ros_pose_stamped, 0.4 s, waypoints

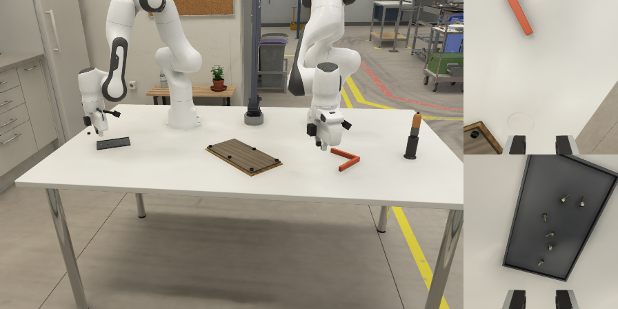R 355 -670 826, 0 1 -100, 72 70 1, 27. L 569 291 891, 1 0 -100, 92 38 1, 27. Camera 1842 160 1439, -90 -14 -42, -14 99 -3
right_pose: {position: {x: 0.3551, y: -0.6701, z: 0.8263}, orientation: {x: -0.390, y: -0.921, z: -0.004, w: 0.001}}
right_gripper: {position: 0.0272}
left_pose: {position: {x: 0.5694, y: 0.2910, z: 0.8905}, orientation: {x: 0.557, y: 0.831, z: 0.001, w: 0.004}}
left_gripper: {position: 0.0272}

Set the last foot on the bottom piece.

right_pose: {position: {x: 0.2371, y: -0.7860, z: 0.8106}, orientation: {x: -0.551, y: -0.835, z: -0.001, w: 0.002}}
left_pose: {position: {x: 0.5694, y: 0.2908, z: 0.8906}, orientation: {x: 0.556, y: 0.831, z: 0.001, w: 0.004}}
